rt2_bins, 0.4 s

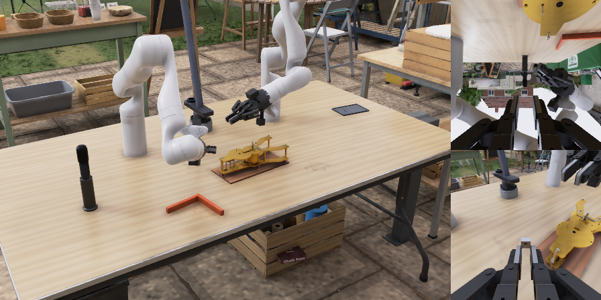R 417 -226 136, -70 58 -42, 64 77 0, 11. L 372 -66 200, 0 -94 -34, 100 0 0, 19. Camera 1775 -953 876, -77 47 -44, 52 85 -1

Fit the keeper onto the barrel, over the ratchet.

0 110 167 136 157 160 48 255 128 128 128 128 128 128 198
